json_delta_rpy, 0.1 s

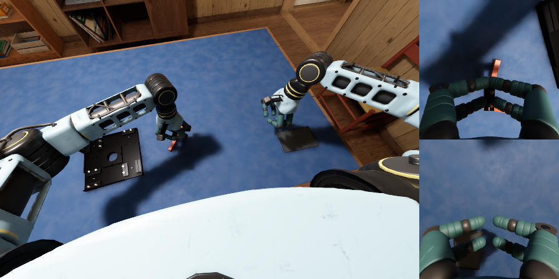R 386 -304 865, -2 21 -98, 99 10 0, 9, tips 19 -13 109, 19 13 109, -19 13 109, -19 -13 109. L 416 52 824, -11 5 -99, 38 92 0, 0, tips 19 5 108, 19 -6 108, -19 -11 109, -19 12 109. Base. Camera 114 -15 1370, 43 -10 -90, -22 -97 0

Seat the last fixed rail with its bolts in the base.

{"left": {"position": {"x": 1.7, "y": 9.5, "z": -0.5}, "rotation": {"roll": -0.1, "pitch": 0.0, "yaw": 5.0}}}
